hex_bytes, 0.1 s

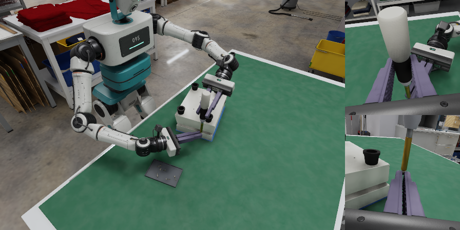R 119 721 637, 92 11 36, 36 1 -93, 3. L 126 585 635, -49 46 -74, -84 0 55, 29. Base. Camera 840, 0 68 73, 100 0 0

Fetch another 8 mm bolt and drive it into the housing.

8108027FB803816803F54800800800800800800FFF800800800
